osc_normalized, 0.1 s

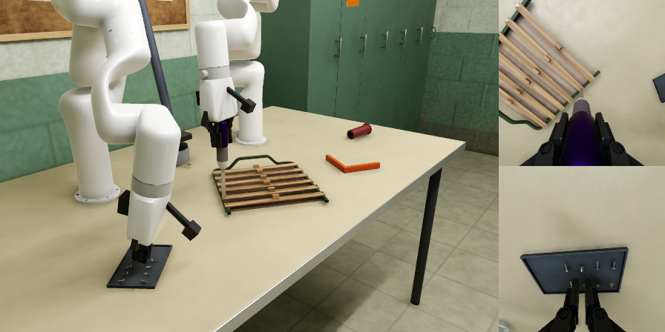R 475 -445 50, -24 -11 -96, 54 -84 -4, 8. L 380 -125 196, 8 0 -100, 17 -98 1, 36. Camera 1127 -812 512, -64 68 -37, 73 68 -2

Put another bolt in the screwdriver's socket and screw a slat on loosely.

[-0.001, 0.004, -0.021, -0.013, 0.000, -0.014, 0.80, -0.029, 0.018, 0.013, -0.025, -0.045, 0.001, 1.00]
